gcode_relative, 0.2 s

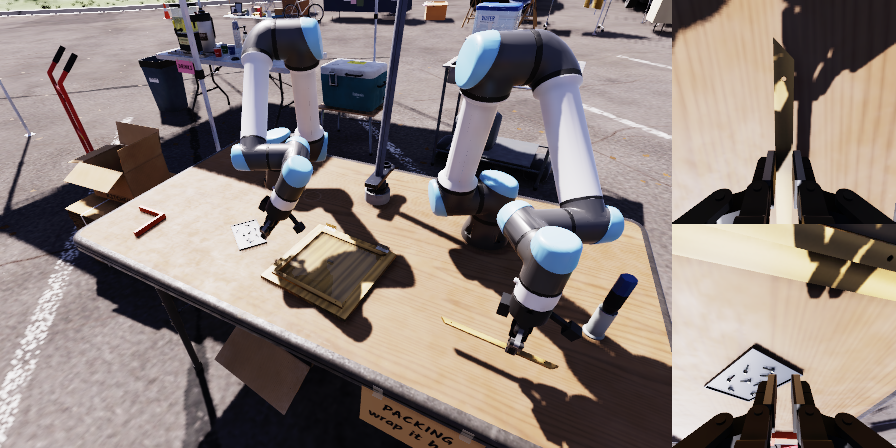R 456 -190 89, 6 -48 -87, 99 11 0, 12. L 536 544 85, 0 1 -100, 100 -8 0, 13. Camera 1122 430 773, -70 -39 -60, -47 88 -3

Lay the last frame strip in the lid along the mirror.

T1 G91 G1 X-23.2 Y-36.6 Z-1.1 A-7.3 B-0.9 C3.1 S12.0
T2 G91 G1 X-6.6 Y-46.8 Z1.6 A-0.1 B0.0 C-11.5 S7.1
